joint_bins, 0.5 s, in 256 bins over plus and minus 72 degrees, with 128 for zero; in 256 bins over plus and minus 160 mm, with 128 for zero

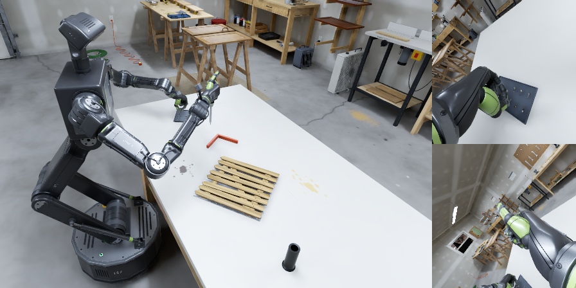R joints 53 31 -46 98 99 -18 52, 545 28 387, -12 99 10, 99 11 12, 0, tips 68 93 79, 22 40 73, 5 35 65, -12 32 62, -28 42 72. L joints 21 56 -32 114 23 -83 73, 464 352 54, 2 -2 -100, -83 -56 0, 0, tips 18 -40 106, 19 -53 107, 6 -44 69, -10 -41 61, -21 -40 56. Torso joints 397. Base. Camera 274 -1210 942, 21 78 -59, 97 -23 4

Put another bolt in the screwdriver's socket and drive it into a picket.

113 127 147 116 143 120 99 1 128 128 128 128 128 128 128 127 126 128 128 128 128 128 128 127 146 130 140 151 149 102 0 128 128 128 128 128 128 128 128 128 128 128 128 128 128 128 128 128 128 128
